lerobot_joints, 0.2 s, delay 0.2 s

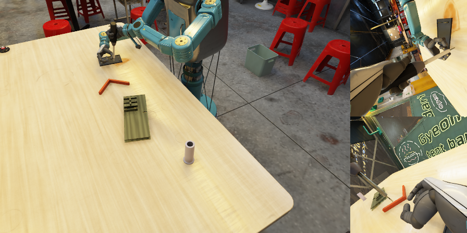R joints 36 12 -5 65 87 -72 -3, 556 -100 68, -31 91 -29, 95 31 -5, 3, tips 17 34 107, 18 61 108, 6 43 74. L joints 83 34 -84 112 14 -32 -6, 583 -20 253, 92 -18 -36, 15 98 -13, 0, tips 67 -96 78, 21 -32 74, 5 -29 64. Torso joints 254. Base. Camera 839 1182 833, -36 -61 -71, -87 50 1
{"right_j1.pos": 36.3, "right_j2.pos": 12.5, "right_j3.pos": -5.3, "right_j4.pos": 64.7, "right_j5.pos": 87.4, "right_j6.pos": -71.5, "right_j7.pos": -2.5, "right_grip.pos": 3, "right_thumb_x.pos": 17.4, "right_thumb_y.pos": 33.6, "right_thumb_z.pos": 106.9, "right_index_x.pos": 18.1, "right_index_y.pos": 60.6, "right_index_z.pos": 107.9, "right_middle_x.pos": 6.4, "right_middle_y.pos": 43.2, "right_middle_z.pos": 74.1, "left_j1.pos": 83.2, "left_j2.pos": 33.8, "left_j3.pos": -83.7, "left_j4.pos": 112.3, "left_j5.pos": 13.7, "left_j6.pos": -31.9, "left_j7.pos": -6.1, "left_grip.pos": 0, "left_thumb_x.pos": 67.1, "left_thumb_y.pos": -95.7, "left_thumb_z.pos": 77.8, "left_index_x.pos": 21.1, "left_index_y.pos": -32.1, "left_index_z.pos": 73.8, "left_middle_x.pos": 4.6, "left_middle_y.pos": -29.3, "left_middle_z.pos": 63.9, "t1.pos": 254.3, "forward.pos": 0.0, "left.pos": 0.0, "turn_left.pos": 0.0}

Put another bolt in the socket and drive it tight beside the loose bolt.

{"right_j1.pos": 34.3, "right_j2.pos": 19.1, "right_j3.pos": -8.8, "right_j4.pos": 78.5, "right_j5.pos": 74.2, "right_j6.pos": -66.9, "right_j7.pos": 8.1, "right_grip.pos": 3, "right_thumb_x.pos": 17.8, "right_thumb_y.pos": 33.2, "right_thumb_z.pos": 106.8, "right_index_x.pos": 18.5, "right_index_y.pos": 59.9, "right_index_z.pos": 107.7, "right_middle_x.pos": 6.3, "right_middle_y.pos": 43.4, "right_middle_z.pos": 74.4, "left_j1.pos": 89.0, "left_j2.pos": 42.4, "left_j3.pos": -83.3, "left_j4.pos": 121.1, "left_j5.pos": 20.7, "left_j6.pos": -45.1, "left_j7.pos": -4.5, "left_grip.pos": 0, "left_thumb_x.pos": 64.7, "left_thumb_y.pos": -95.6, "left_thumb_z.pos": 79.9, "left_index_x.pos": 21.5, "left_index_y.pos": -32.9, "left_index_z.pos": 65.9, "left_middle_x.pos": 5.3, "left_middle_y.pos": -34.9, "left_middle_z.pos": 57.4, "t1.pos": 255.6, "forward.pos": 0.1, "left.pos": 0.0, "turn_left.pos": 0.0}
